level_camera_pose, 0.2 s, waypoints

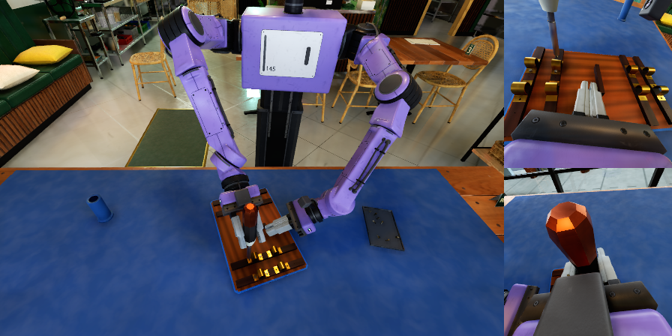R 10 490 286, 30 49 -82, -94 0 -34, 35. L 68 604 387, -87 47 -15, -17 0 99, 4. Base. Camera 634, 1 68 74, 100 -2 0
R503623321530549418406500466035 L517651347413547485483500599004 B500500500

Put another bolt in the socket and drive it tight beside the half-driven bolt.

R503623322530549418406500466026 L517651347413547485483500599007
